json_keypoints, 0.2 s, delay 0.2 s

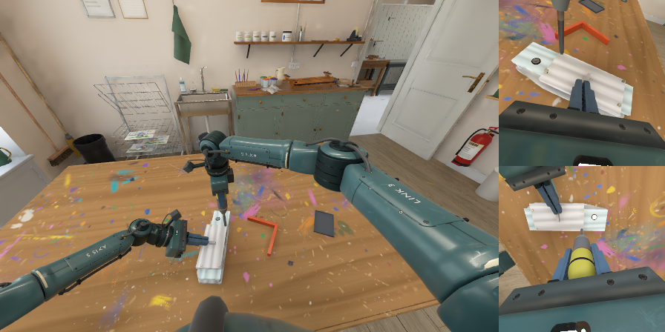R 534 2 961, 1 0 -100, 100 3 1, 34. L 478 79 818, 4 -83 -56, -100 -5 0, 3. Base. Camera 115 -16 1402, 79 -14 -60, -18 -98 0
{"right": {"points": [533.5, 2.3, 1080.9, 507.5, 1.2, 960.7, 561.4, 2.9, 961.2]}, "left": {"points": [472.6, 178.9, 884.6, 466.4, 78.9, 817.6, 489.0, 80.0, 817.7]}, "base": [0.0, 0.0, 0.000]}

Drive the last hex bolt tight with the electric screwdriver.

{"right": {"points": [540.0, 32.6, 1110.2, 530.6, 32.4, 990.2, 550.6, 33.0, 990.3]}, "left": {"points": [470.5, 179.3, 877.9, 461.8, 80.6, 808.9, 488.1, 81.8, 808.9]}, "base": [0.0, 0.2, 0.000]}
